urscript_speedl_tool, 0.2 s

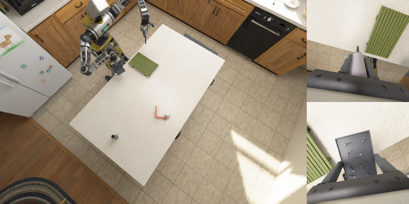R -339 1215 766, 10 99 -13, -80 0 -60, 96. L -45 1076 1090, 0 100 0, -54 0 -84, 34. Base. Camera 1364, 3 95 30, 100 -4 0

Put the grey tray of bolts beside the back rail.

speedl(in_tool([0.001, -0.017, 0.001, 0.01, 0.03, -0.04]), a=5) # right
rq_move(57) # right
speedl(in_tool([-0.010, -0.022, 0.001, 0.00, 0.00, -0.04]), a=5) # left
rq_move(200) # left
set_base([0.000, 0.000, 0.00])
